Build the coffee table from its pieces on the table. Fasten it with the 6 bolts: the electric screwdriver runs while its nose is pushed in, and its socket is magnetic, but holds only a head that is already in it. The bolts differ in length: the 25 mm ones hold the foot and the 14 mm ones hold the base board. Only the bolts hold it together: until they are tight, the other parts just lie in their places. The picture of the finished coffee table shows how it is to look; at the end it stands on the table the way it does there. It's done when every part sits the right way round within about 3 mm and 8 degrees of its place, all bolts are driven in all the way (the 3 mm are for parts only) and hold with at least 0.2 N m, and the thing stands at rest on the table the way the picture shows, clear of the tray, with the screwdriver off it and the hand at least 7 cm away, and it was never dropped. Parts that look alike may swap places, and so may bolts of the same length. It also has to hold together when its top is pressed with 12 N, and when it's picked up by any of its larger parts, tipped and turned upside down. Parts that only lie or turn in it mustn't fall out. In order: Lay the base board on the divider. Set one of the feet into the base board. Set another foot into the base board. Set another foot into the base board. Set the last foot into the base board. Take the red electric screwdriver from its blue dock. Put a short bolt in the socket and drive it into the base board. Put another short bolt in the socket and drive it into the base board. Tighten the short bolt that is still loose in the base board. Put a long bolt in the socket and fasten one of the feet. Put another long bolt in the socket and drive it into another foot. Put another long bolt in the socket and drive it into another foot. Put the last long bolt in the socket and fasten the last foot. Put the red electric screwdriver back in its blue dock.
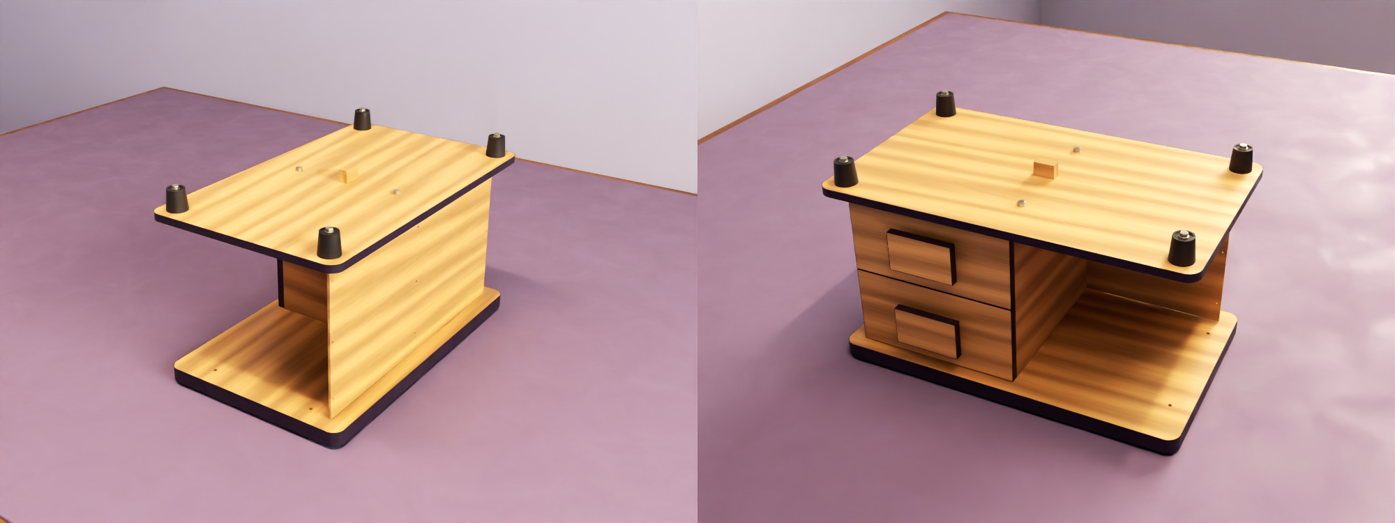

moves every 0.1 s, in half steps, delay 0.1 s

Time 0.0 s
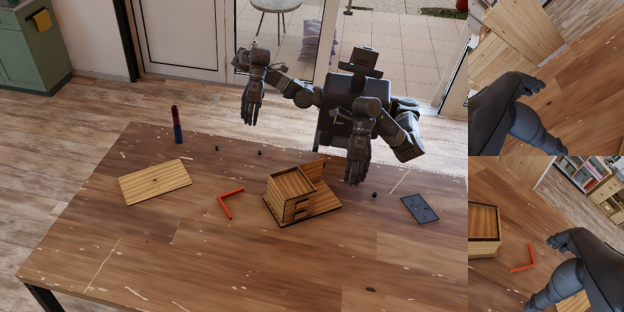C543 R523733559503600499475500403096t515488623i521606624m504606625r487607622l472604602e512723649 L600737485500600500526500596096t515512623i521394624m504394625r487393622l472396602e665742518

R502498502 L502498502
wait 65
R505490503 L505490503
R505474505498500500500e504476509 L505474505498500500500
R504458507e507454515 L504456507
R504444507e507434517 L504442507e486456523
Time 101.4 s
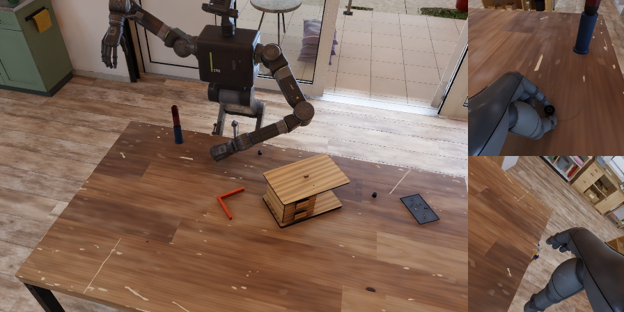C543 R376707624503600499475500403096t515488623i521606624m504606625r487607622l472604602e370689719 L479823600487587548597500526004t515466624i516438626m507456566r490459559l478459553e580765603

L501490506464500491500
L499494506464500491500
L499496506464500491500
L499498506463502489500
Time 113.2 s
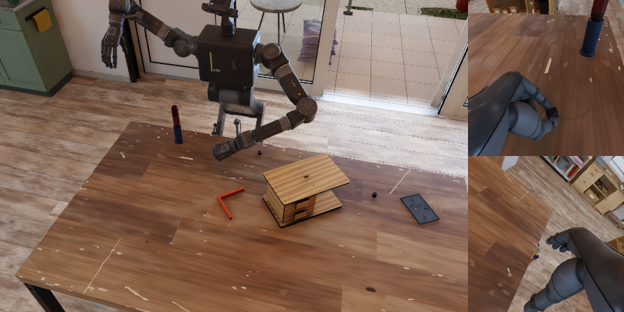C543 R376707624503600499475500403096t515488623i521606624m504606625r487607622l472604602e370689719 L484815591486587547596500529005t516468624i516441625m506456567r490458559l478459553e584757601

L544448453467490488500i501505499
L542448453467490488500
L542444453465488487500
L542442455467488486500i500506498
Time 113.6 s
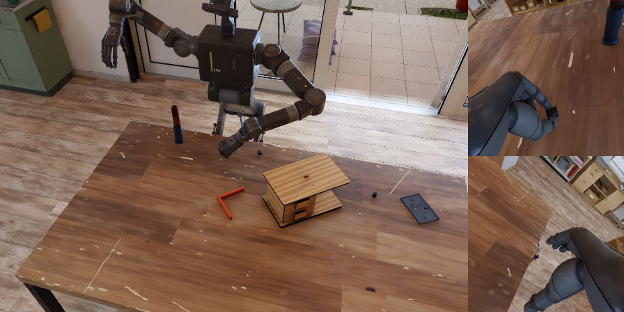C543 R376707624503600499475500403096t515488623i521606624m504606625r487607622l472604602e370689719 L492805580491597523593500536004t516468624i516440626m506456567r490458559l478459553e592746602

L542440457467488486500
L544436455466490484500
L544436455466490482500
L542438455468488482500e513462506
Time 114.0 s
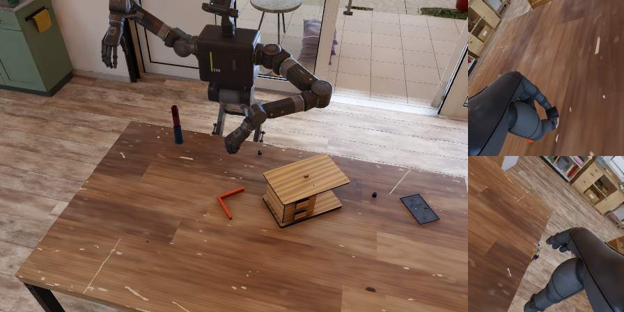C543 R376707624503600499475500403096t515488623i521606624m504606625r487607622l472604602e370689719 L502792570501600498590500544004t516468624i516441626m506456567r490458559l478459553e597738605

L538440454468488482500
L538444454468488482500
L538448454470490482500
L537452452469488480500
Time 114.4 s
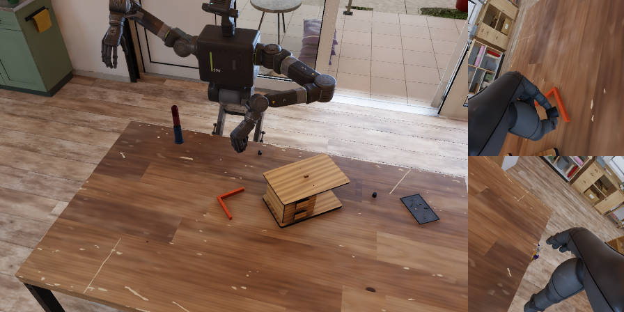C543 R376707624503600499475500403096t515488623i521606624m504606625r487607622l472604602e370689719 L511779558516595474585500552004t516468624i516441626m506456567r490458559l478459553e599732605

L537456452469488480500
L540462453469488480500
L540470453469490478500
L538478454471490477500
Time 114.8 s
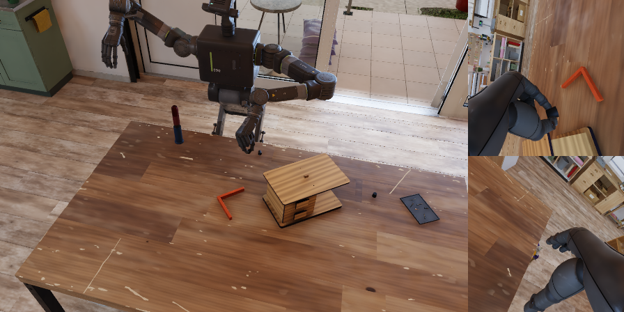C543 R376707624503600499475500403096t515488623i521606624m504606625r487607622l472604602e370689719 L519772549531585458581500558004t516468624i516441626m506456567r490458559l478459553e598730605

L535486452471488477500
L537494450471488477500e488498492
L539508451473488475500
L541516451473488475500
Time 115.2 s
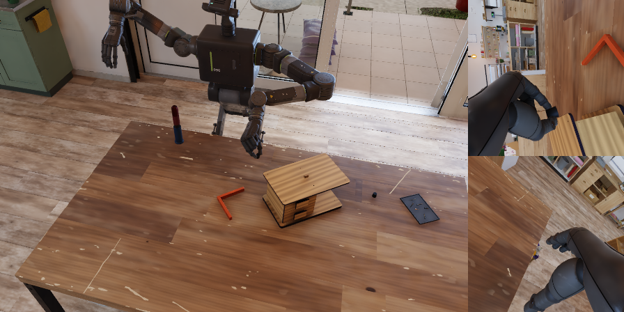C543 R376707624503600499475500403096t515488623i521606624m504606625r487607622l472604602e369689719 L528771537550566444575499566004t516468624i516441626m506456567r490458559l478459553e596730604

L540534453475490476500
L536542456475490478500
L525542473483494485500
L510532488492498491500
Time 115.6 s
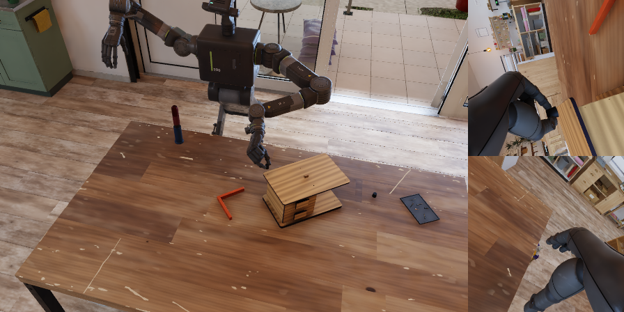C543 R376707624503600499475500403096t515488623i521606624m504606625r487607622l472604602e369689719 L534778529561551439571499570004t516468624i516441626m506456567r490458559l478459553e594735602

L502518498
hold
L500500502
hold
hold
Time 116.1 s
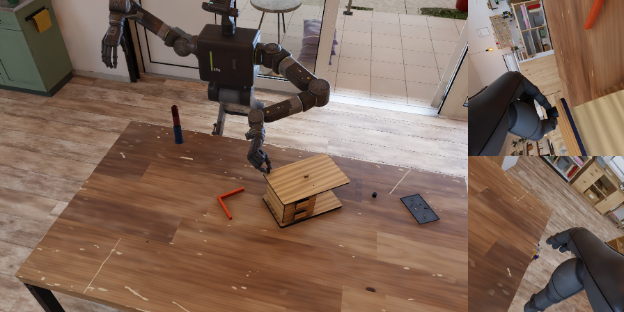C543 R376707624503600499475500403096t515488623i521606624m504606625r487607622l472604602e369689719 L534780529561550439571499570004t516468624i516441626m506456567r490458559l478459553e593737602

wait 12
L500500500
L499506496
L499510494
L499512496
L500510500t500496499i500504499
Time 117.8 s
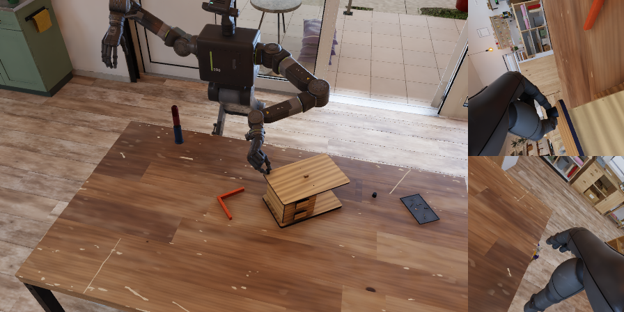C543 R376707624503600499475500403096t515488623i521606624m504606625r487607622l472604602e369689719 L534781528561550439571499570004t516468624i516441626m506456567r490458559l478459553e592738601

Lt500499500i500501500
Lt500501500i500499500
Lt500502500i500499500
Lt500502500i500498500
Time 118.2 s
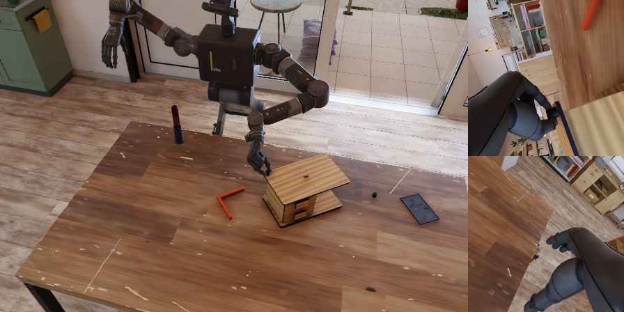C543 R376707624503600499475500403096t515488623i521606624m504606625r487607622l472604602e369689719 L534783528561550439571499570006t516469624i516440626m506456567r490458559l478459553e592738601

Lt500502500i499497500
Lt500505500i499493500m500500502r500500501l500500501
Lt500504500m500500504r500501504l500501503
Lm500500506r500501505l500501504
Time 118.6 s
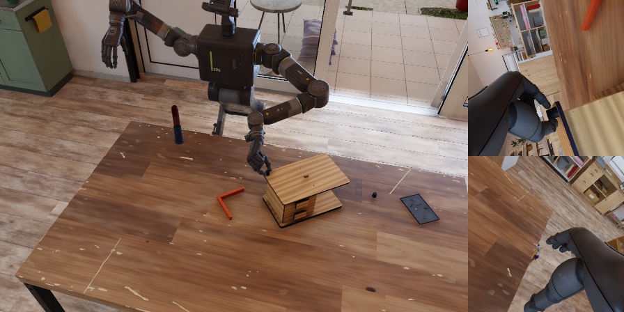C543 R376707624503600499475500403096t515488623i521606624m504606625r487607622l472604602e369689719 L534783528561550439571499570014t516474624i515434626m506456568r490459560l478460555e592738601

Lt499500500m500500505r500501505l500501504
Ll500501503
Lm500500502r500500502
Lr500500501
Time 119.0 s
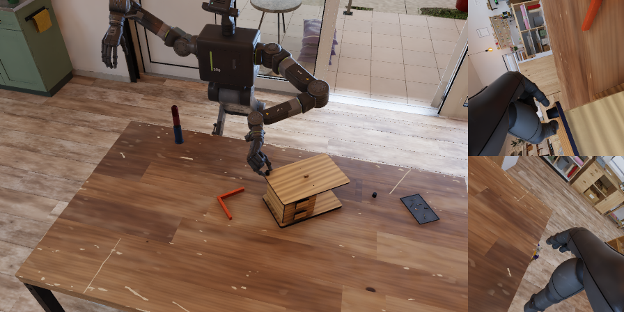C543 R376707624503600499475500403096t515488623i521606624m504606625r487607622l472604602e369689719 L534783528561550439571499570015t515474624i515432626m506456574r490460566l478461559e592738601

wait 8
L500498502
L495494507e499492496
L489486515
L478480525
L469472531
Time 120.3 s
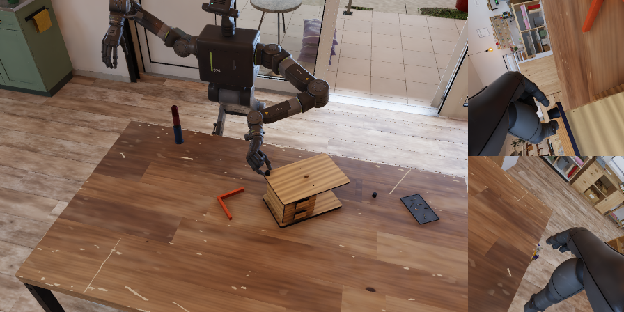C543 R376707624503600499475500403096t515488623i521606624m504606625r487607622l472604602e370689719 L531780531561550439571499570014t515474624i515432626m506456574r490460566l478461559e591737600

L466470535
L466470533
L474480524
L486490513
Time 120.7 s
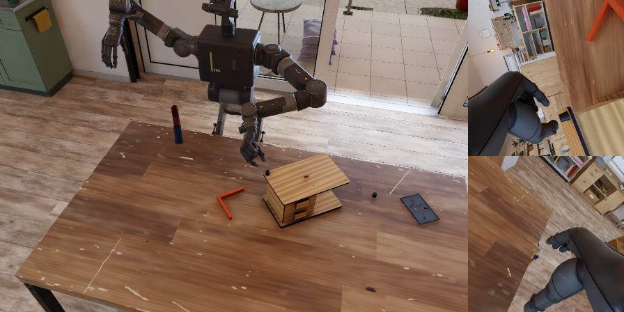C543 R376707624503600499475500403096t515488623i521606624m504606625r487607622l472604602e370689719 L525775537561550439571499570014t515474624i515432626m506456574r490460566l478461559e588736598

hold
L500498502
hold
hold
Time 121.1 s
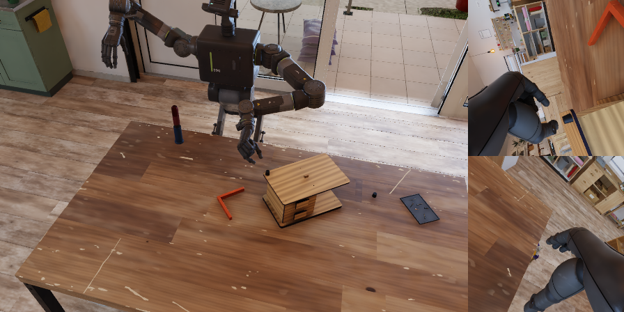C543 R376707624503600499475500403096t515488623i521606624m504606625r487607622l472604602e370689719 L524775538561550439571499570014t515474624i515432626m506456574r490460566l478461559e587736598

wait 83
B498502500
B493508500
B486516500
B478524500
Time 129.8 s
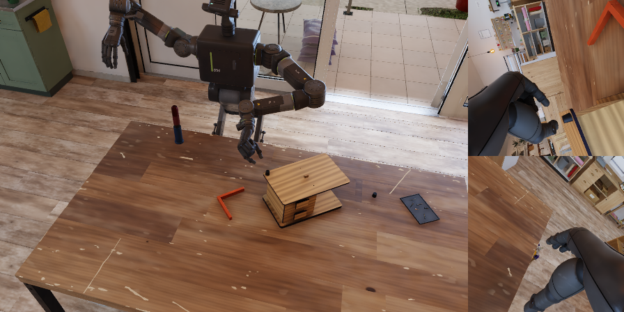C543 R377708625503600499475500403096t515488623i521606624m504606625r487607622l472604602e374689721 L525775539562550439571498570014t515474624i515432626m506456574r490460566l478461559e592736600

B471531500
B466537500
B461543500
B459546500
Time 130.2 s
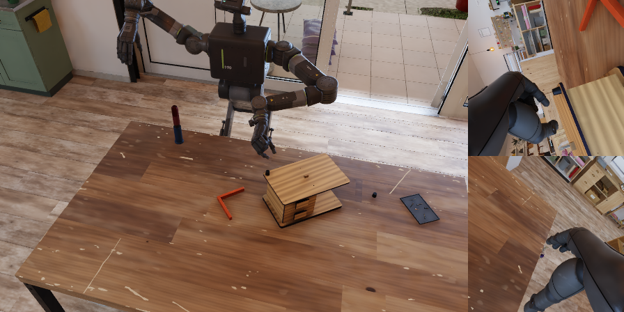C543 R396707635503600499475499403096t515488623i521606624m504606625r487607622l472604602e393689731 L544775549562550439571499570014t515474624i515432626m506456574r490460566l478461559e611736610

B457548500
B455549500
B457547501
B459545501
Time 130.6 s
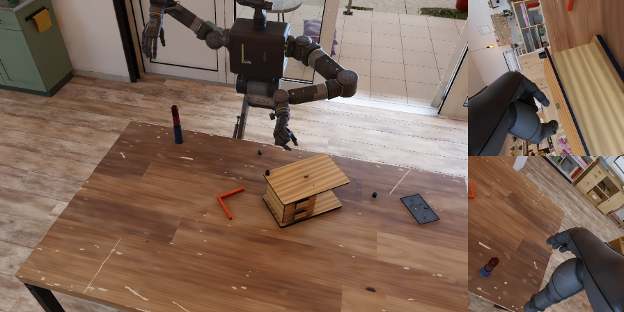C543 R425707649502600499475500403096t515488623i521606624m504606625r487607622l472604602e418689744 L573775564561550439571499570014t515474624i515432626m506456574r490460566l478461559e636736623

B462542500
B466537500
B473530500
B479523500
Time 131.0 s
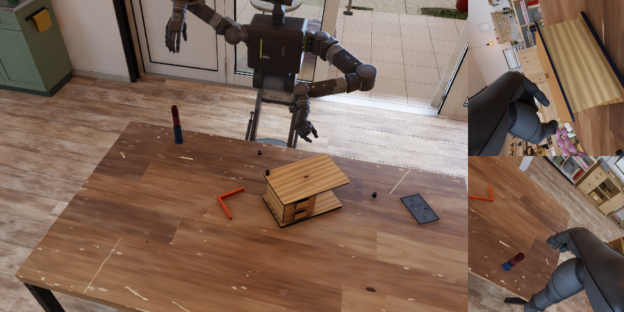C543 R445706660502600499475499403096t515488623i521606624m504606625r487607622l472604602e438689754 L593774574561550439571499571014t515474624i515432626m506456574r490460566l478461559e656736633

B486515500
B494507500
hold
hold
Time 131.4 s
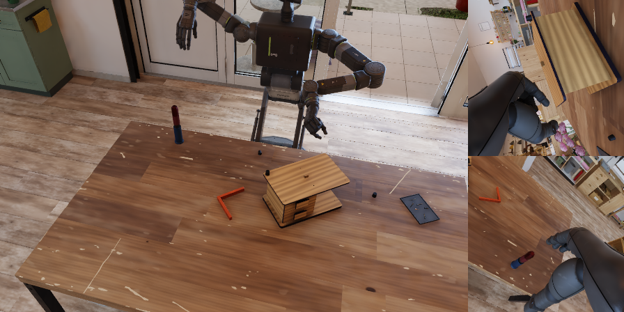C543 R450706663502600499475499403096t515488623i521606624m504606625r487607622l472604602e443689756 L598774577561550439571499570014t515474624i515432626m506456574r490460566l478461559e660736636

hold
hold
hold
hold
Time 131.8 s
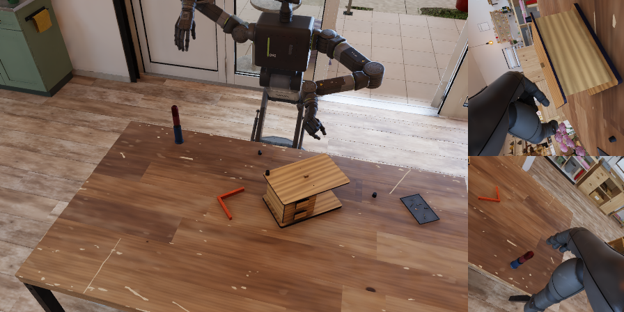C543 R449707662503600499475500403096t515488623i521606624m504606625r487607622l472604602e442689756 L597775576562550439571499570014t515474624i515432626m506456574r490460566l478461559e660736636

hold
hold
hold
hold
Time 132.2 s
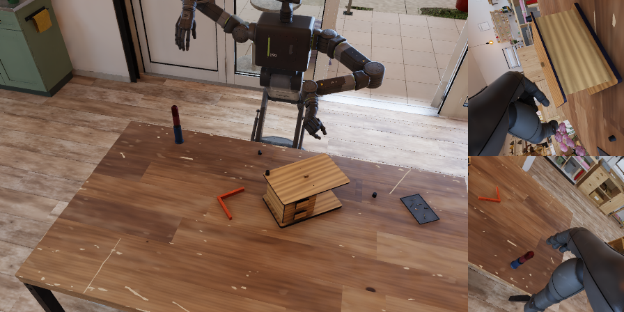C543 R449707662503600499475500403096t515488623i521606624m504606625r487607622l472604602e442689757 L597775576562550439571499571014t515474624i515432626m506456574r490460566l478461559e660736636

hold
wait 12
L496500503500502502500
L489504506503504504500
L474512511510508508500
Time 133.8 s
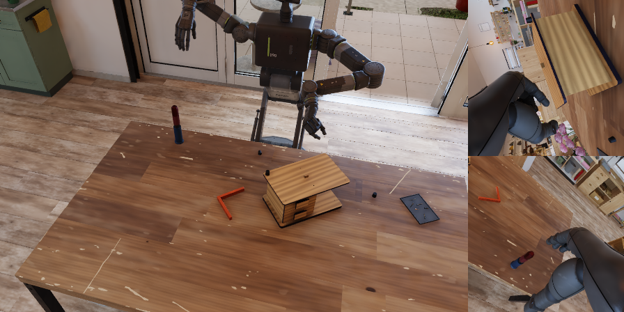C543 R449707662503600499475500403096t515488623i521606624m504606625r487607622l472604602e442689756 L596775577560551439572499570014t515474624i515432626m506456574r490460566l478461559e660736636

L454520517515514513500
L441526522518520517500
L433530523520522516500
L432532526522522516500e482506491
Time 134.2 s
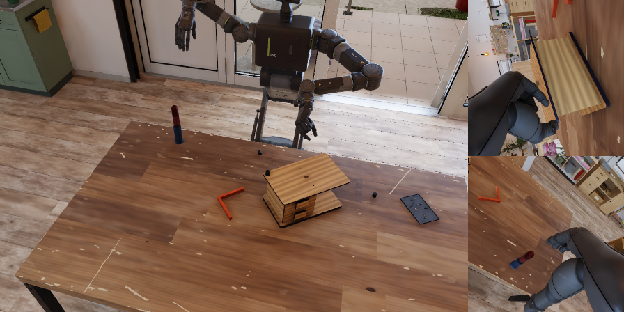C543 R449707662503600499475500403096t515488623i521606624m504606625r487607622l472604602e442689756 L582782582544566439581499558014t515474624i515432626m506456574r490460566l478461559e658738635

L432532526524522518500
L432532528526524517500
L432534528525524515500
L432534528525524513500
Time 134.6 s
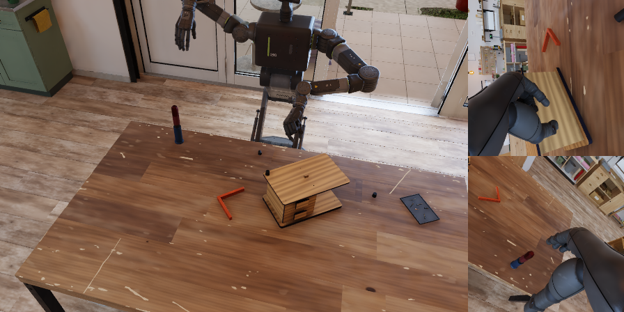C543 R449707662503600499475500403096t515488623i521606624m504606625r487607622l472604602e442689757 L566790588527580447590499544014t515474624i515432626m506456574r490460566l478461559e653740633

L432534528525522513500
L432534526527522513500e469506486
L429534522527524511500
L429532522527524511500
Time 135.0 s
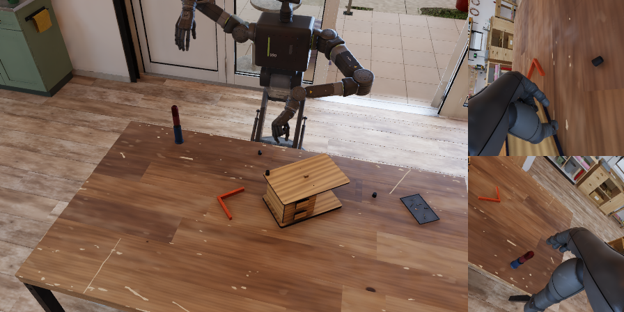C543 R449707662503600499475500403096t515488623i521606624m504606625r487607622l472604602e442689756 L551798594513591460596499528014t515474624i515432626m506456574r490460566l478461559e646742630

L431534524528522509500
L434534525528522507500
L438532525526522507500
L449524518522518506500
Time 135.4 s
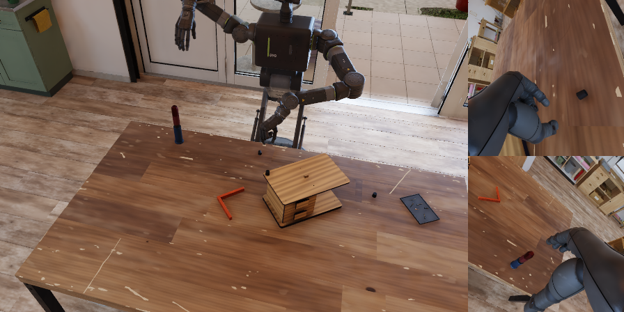C543 R449707662503600499475500403096t515488623i521606624m504606625r487607622l472604602e442689756 L538804599504597476599499514014t515474624i515432626m506456574r490460566l478461559e635745627

L465516511515512503500
L483508507509506502500
L495502505
hold
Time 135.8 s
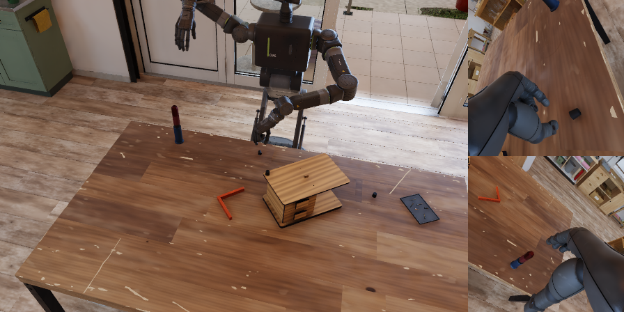C543 R449707662503600499475500403096t515488623i521606624m504606625r487607622l472604602e443689756 L533807601502599483600500508014t515474624i515432626m506456574r490460566l478461559e630747627

L502498500
hold
hold
hold
hold
L502498502
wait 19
L502502502496500501500
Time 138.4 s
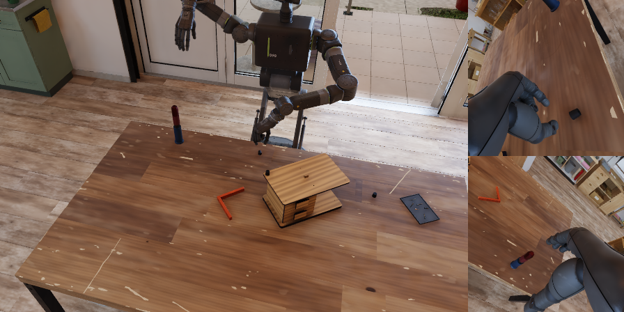C543 R449707662503600499475500403096t515488623i521606624m504606625r487607622l472604602e443689756 L533807601501599483600500508014t515474624i515432626m506456574r490460566l478461559e630747627

L501510506489500498500
L502520508479502498500
L500530512471502496500
L503534514465502497500
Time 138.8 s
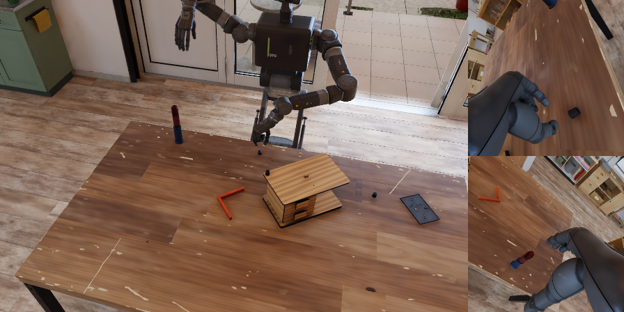C543 R449707662503600499475500403096t515488623i521606624m504606625r487607622l472604602e443689756 L533810601502596472600500507014t515474624i515432626m506456574r490460566l478461559e631749628

L503536516461502498500
L503536516461502498500e499546516
L501538514461502498500
L500536512467502498500
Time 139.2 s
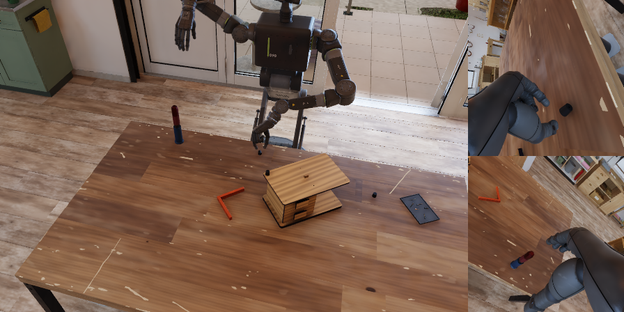C543 R449707662503600499475500403096t515488623i521606624m504606625r487607622l472604602e442689757 L533817603504585448600499506014t515474624i515432626m506456574r490460566l478461559e631759631

L500534508477500498500
L501522504488500500500
L502512500
hold
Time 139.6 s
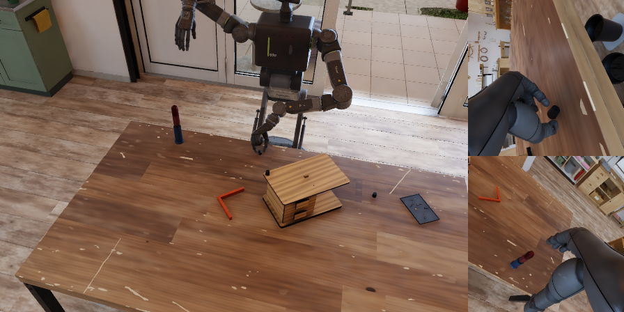C543 R449707662503600499475500403096t515488623i521606624m504606625r487607622l472604602e442689756 L533824604504577436600500506014t515474624i515432626m506456574r490460566l478461559e630765634

hold
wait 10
L502500502
L500502502
L500504502
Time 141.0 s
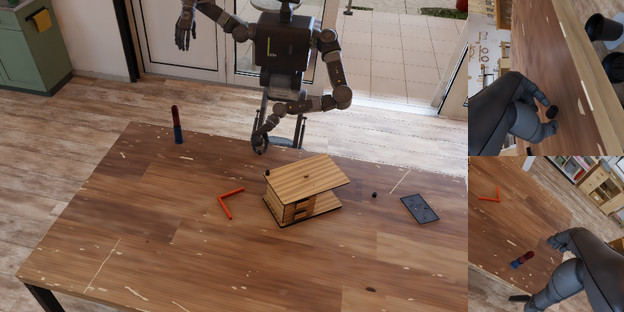C543 R449707662503600499475500403096t515488623i521606624m504606625r487607622l472604602e442689757 L533824604504577436600500506014t515474624i515432626m506456574r490460566l478461559e630765634

L500506500
L500506500
L500506500
L500506502
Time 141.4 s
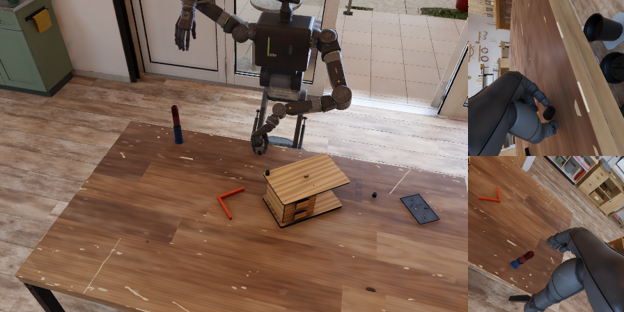C543 R449707662503600499475500403096t515488623i521606624m504606625r487607622l472604602e442689757 L532825604504577436600500506014t514474624i515432626m506456574r490460566l478461559e630766634

L502498500t501500500i501500499
hold
hold
hold
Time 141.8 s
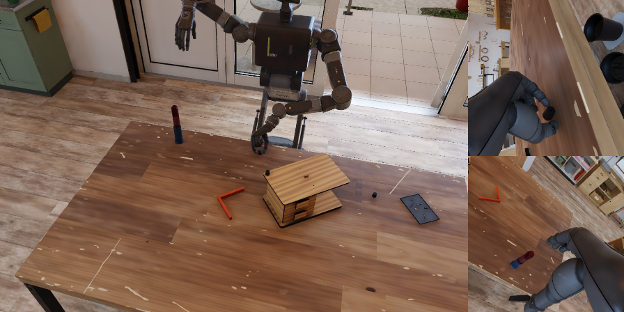C543 R449707662503600499475500403096t515488623i521606624m504606625r487607622l472604602e442689757 L532825604504577436600500506014t515474624i515433625m506456574r490460566l478461559e630766634

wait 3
L500498502
Lt501498500
L500496502t500495500i499503501
hold
Lt500495500i500504500
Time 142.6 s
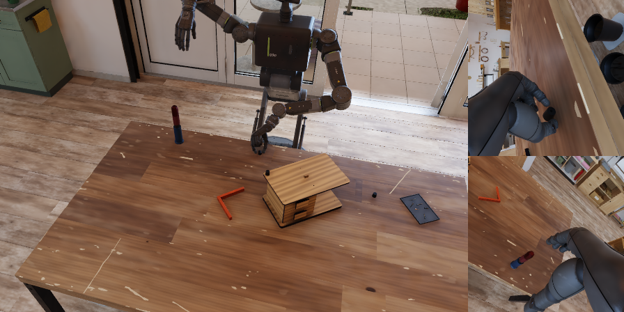C543 R449707662503600499475500403096t515488623i521606624m504606625r487607622l472604602e442689757 L532825605504577436600500506009t515470624i515435626m506456574r490460566l478461559e630766634

Lt500496500i501507500
Lt500496500
Lt500496500i501506500
Lt500497499i500504499
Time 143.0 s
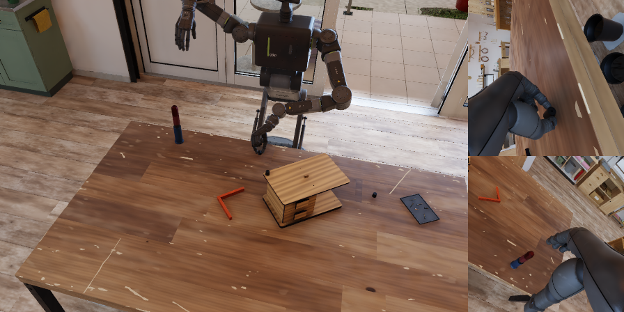C543 R449707662503600499475500403096t515488623i521606624m504606625r487607622l472604602e442689757 L532825605504577436600500506004t515467625i516439626m506456574r490460566l478461559e630766634

Lt501494498i501506497m500500497r500500498l501499498
Lr500500497
Lt500492498i501508498m500500497l501500497
L502500500m500500497r500500497l500500498
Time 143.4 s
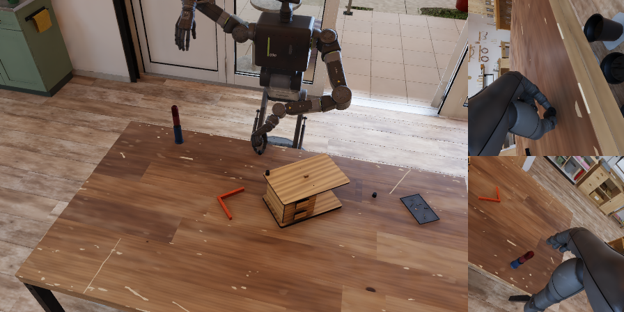C543 R449707662503600499475500403096t515488623i521606624m504606625r487607622l472604602e442689757 L532825605504577436600500506004t515467624i516440625m507456571r490460563l479461557e630766634

Lm500500497r500500497l500500498
Lt501493498m500500497l500499498
Lm500500497r500499498
Ll500499499
hold
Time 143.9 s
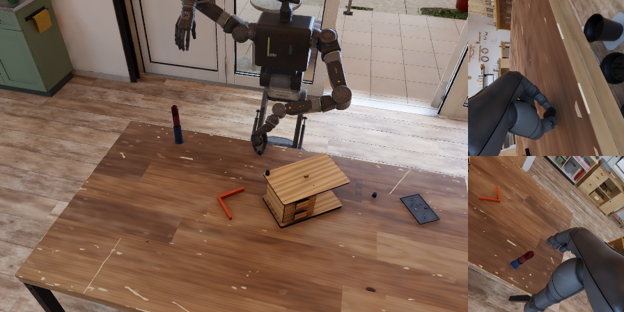C543 R449707662503600499475500403096t515488623i521606624m504606625r487607622l472604602e442689757 L532825605504577436600500506004t515467624i515440626m507456567r490459560l479459554e630766634

Lr500499499
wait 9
Lt502493499
hold
hold
Li501507498
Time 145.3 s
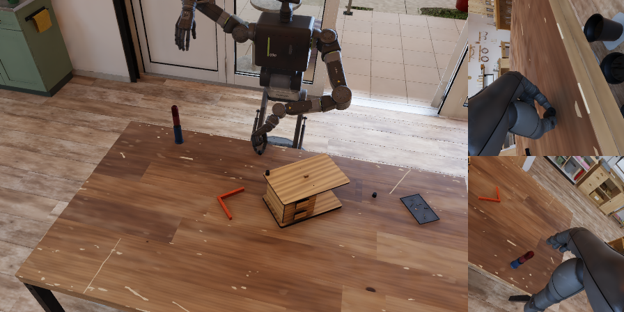C543 R449707662503600499475500403096t515488623i521606624m504606625r487607622l472604602e442689757 L532825605504577436600500506004t515467625i515440626m507456567r490458559l479459554e630766634

Lt501492498
hold
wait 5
L501494504
L500486512
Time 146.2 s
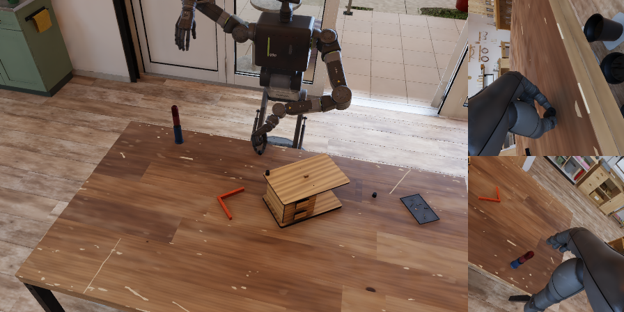C543 R449707662503600499475500403096t515488623i521606624m504606625r487607622l472604602e442689757 L532825605504577436600500506004t515467625i515440626m507456567r490458559l479459554e630766634

L508468521504498499500
L520450529510492500500
L536440527519484502500
L549442521525480505500
